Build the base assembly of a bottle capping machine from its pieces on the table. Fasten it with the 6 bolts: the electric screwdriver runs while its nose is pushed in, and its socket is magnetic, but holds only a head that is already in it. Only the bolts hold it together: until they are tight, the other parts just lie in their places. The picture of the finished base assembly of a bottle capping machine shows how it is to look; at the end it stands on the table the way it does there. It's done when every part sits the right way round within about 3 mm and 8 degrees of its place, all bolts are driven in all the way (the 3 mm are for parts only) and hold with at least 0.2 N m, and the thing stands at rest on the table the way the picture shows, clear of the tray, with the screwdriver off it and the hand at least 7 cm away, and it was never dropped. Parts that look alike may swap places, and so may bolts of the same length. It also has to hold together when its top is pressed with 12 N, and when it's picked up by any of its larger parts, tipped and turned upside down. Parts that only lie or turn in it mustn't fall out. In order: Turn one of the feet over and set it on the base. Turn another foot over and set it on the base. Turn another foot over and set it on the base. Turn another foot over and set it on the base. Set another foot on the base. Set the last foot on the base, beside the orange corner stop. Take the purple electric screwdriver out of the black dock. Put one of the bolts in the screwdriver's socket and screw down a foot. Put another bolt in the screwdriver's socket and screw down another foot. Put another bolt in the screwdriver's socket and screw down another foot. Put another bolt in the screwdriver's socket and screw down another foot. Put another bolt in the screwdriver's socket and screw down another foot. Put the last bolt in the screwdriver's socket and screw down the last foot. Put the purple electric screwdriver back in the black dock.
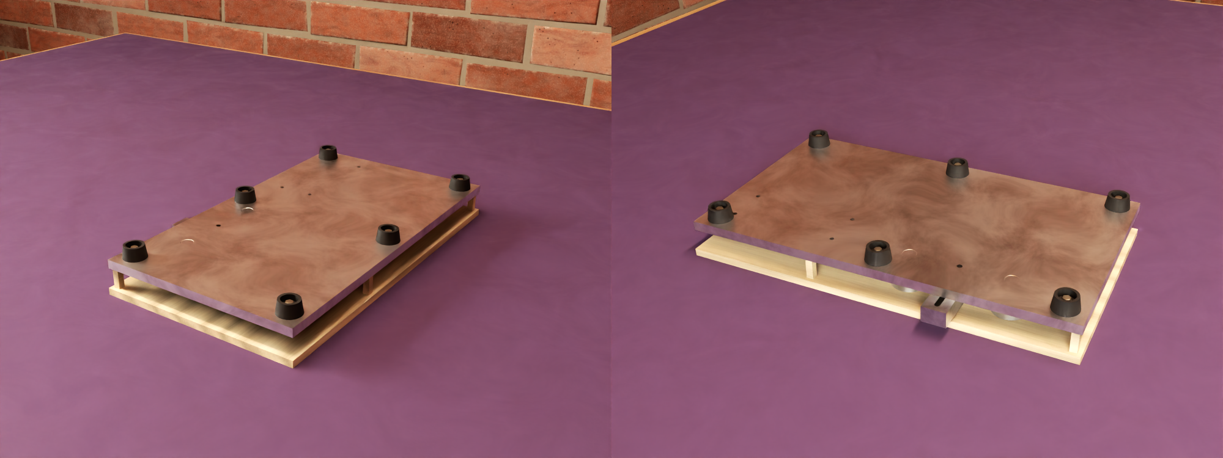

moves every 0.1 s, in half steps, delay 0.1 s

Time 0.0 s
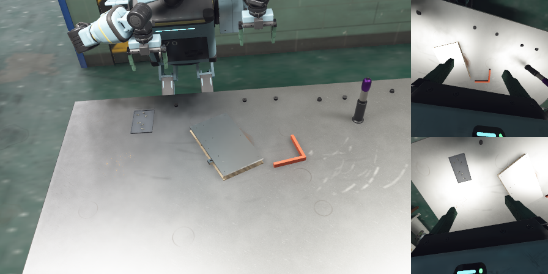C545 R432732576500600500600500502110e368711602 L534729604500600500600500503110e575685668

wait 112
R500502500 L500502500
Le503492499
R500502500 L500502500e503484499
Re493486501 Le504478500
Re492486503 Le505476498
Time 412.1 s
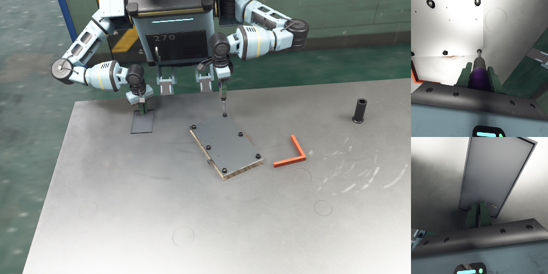C545 R407818609500600500414500448006e330760618 L498775591500600500480500598034e572728614

hold
hold
hold
hold
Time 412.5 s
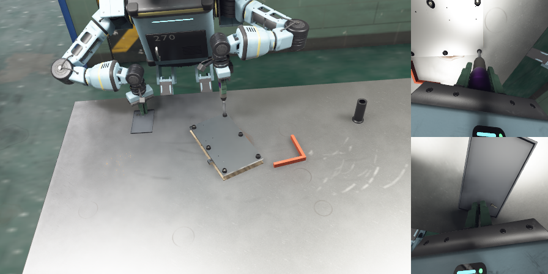C545 R407818609500600500414500448006e330760618 L498775591500600500480500598034e572728614

L500508500
hold
R501500498
R503498495
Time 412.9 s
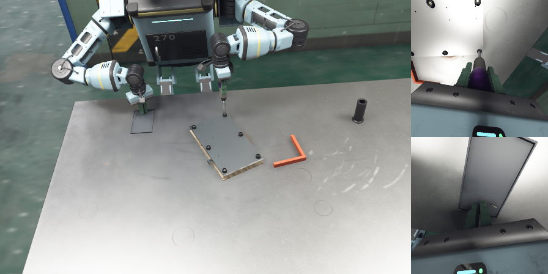C545 R407818609500600500414500448006e330760618 L498775591500600500480500598034e572728614

R507498490
R510500489
R510500489
R506500492
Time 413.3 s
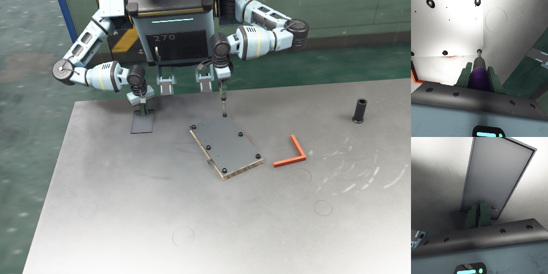C545 R409817607500600500414500448006e332761617 L498775591500600500480500598034e572728614

R505500496
hold
R500500500500500500506
hold
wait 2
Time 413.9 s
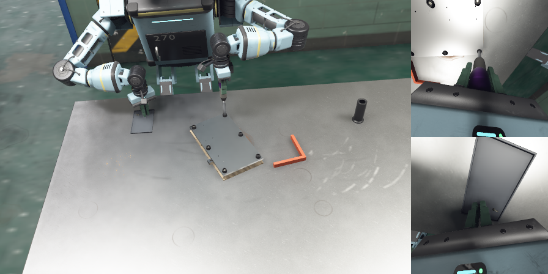C545 R409817607500600500414500448006e333761616 L498775591500600500480500598034e572728614

hold
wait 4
R501500498
R501498498
R501492498
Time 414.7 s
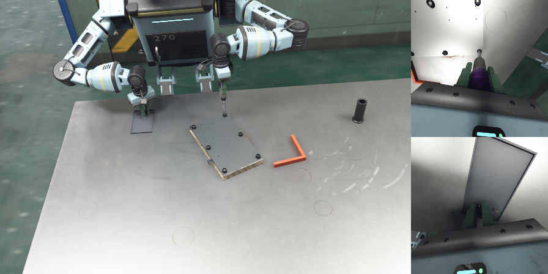C545 R409817607500600500414500448012e333761616 L498775591500600500480500598034e572728614

R500490500
R500494500
hold
hold
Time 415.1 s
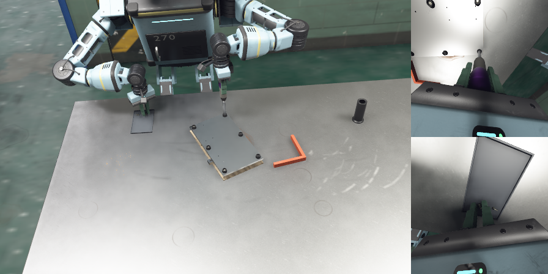C545 R409816607500600500414500448012e333760616 L498775591500600500480500598034e572728614

hold
R500500500500500500497
R499500502
R497500505
R495502509
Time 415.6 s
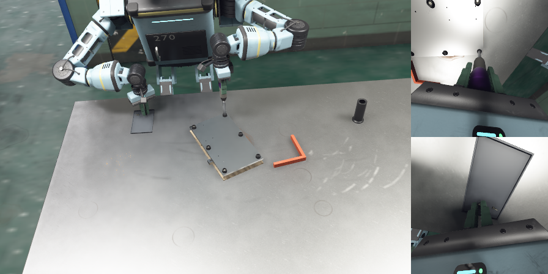C545 R409816607500600500414500448008e332760616 L498775591500600500480500598034e572728614

R494500511
R494500508
R495502504499500502500
R498504504
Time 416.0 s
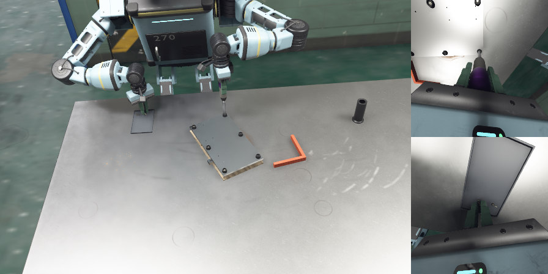C545 R408816609500600500414500448008e331760617 L498775591500600500480500598034e572728614

R499506502
R500508500
R500510500
R500510500
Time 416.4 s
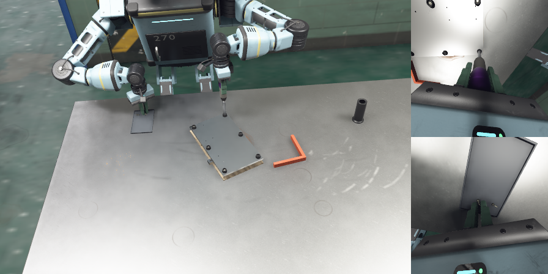C545 R408817609499600499414499448008e331761618 L498775591500600500480500598034e572728614

R501508498
R501500498 L500506500
hold
hold
hold
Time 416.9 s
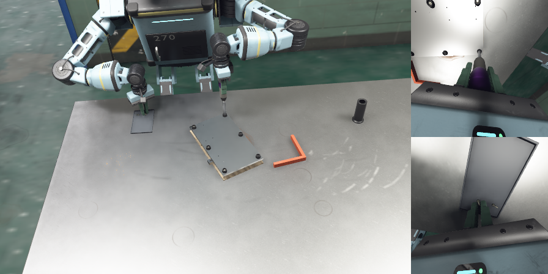C545 R408818609499600499414499448008e331761618 L498775591500600500480500598034e572728614

hold
hold
R500500500500500500497
hold
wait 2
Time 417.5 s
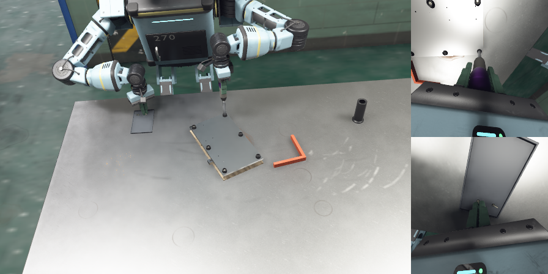C545 R408818609499600499414499448002e331761618 L498775591500600500480500598034e572728614

hold
L500508500
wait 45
R500498500 L500506500
R502492501 L500502500
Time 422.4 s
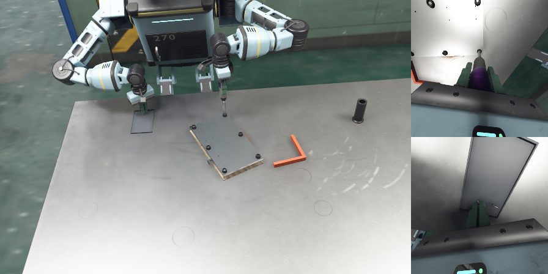C545 R408818609499600499414499448002e331761618 L498775591500600500480500598034e572728614

R503480499 L502496501
R503466495500498496500 L502486501
R506456489499494488500 L500476500
R514454478494486477500 L494460499
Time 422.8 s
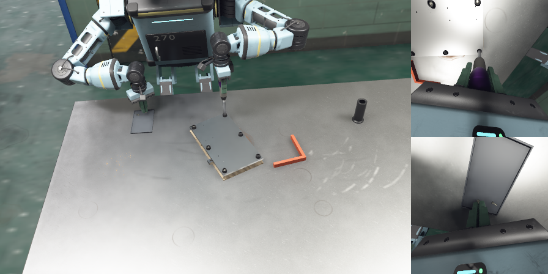C545 R408813609501600499415500448002e331760617 L499774591500600500480500598034e572728614

R521458468490478463500 L482454495
R528462456485470451500 L464456486
R531468446482468443500 L448464479
R527472440479468441500 L431470473
